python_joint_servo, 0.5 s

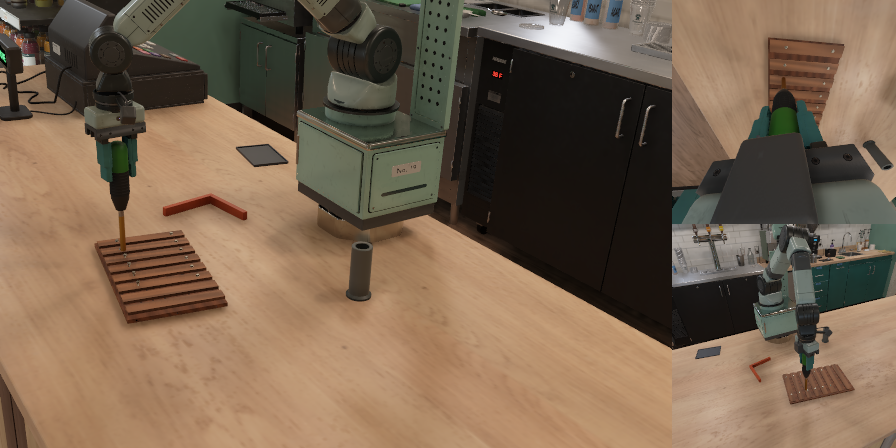R joints -10 44 -20 93 20 46 67, 526 -61 193, 0 0 -100, -100 -9 0, 36. Camera 1018 1282 736, -54 -73 -41, -82 57 6
arm.servo_j([-0.178, 0.775, -0.352, 1.628, 0.345, 0.806, 1.162])
arm.gripper.move(0.036)

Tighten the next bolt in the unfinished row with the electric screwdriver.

arm.servo_j([-0.192, 0.787, -0.348, 1.628, 0.350, 0.795, 1.174])
arm.gripper.move(0.026)
